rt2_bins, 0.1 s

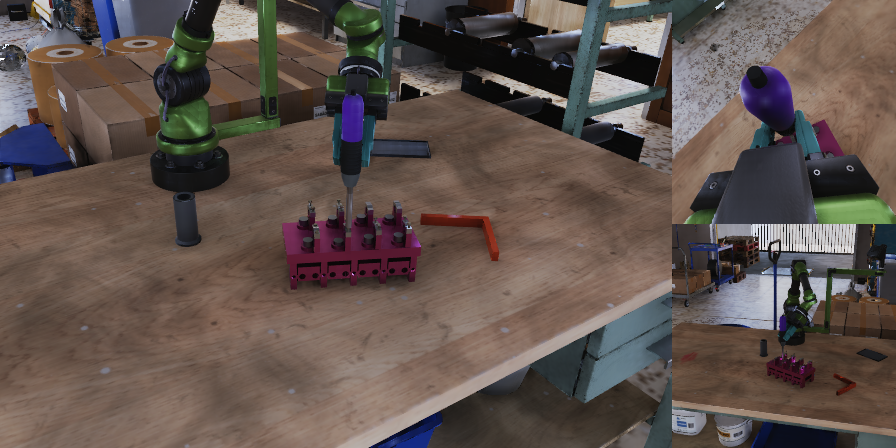R 528 61 234, 55 -46 -69, -64 -77 0, 31. Camera 1270 -463 631, -72 49 -49, 55 84 2

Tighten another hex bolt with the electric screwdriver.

0 128 128 128 128 128 128 255
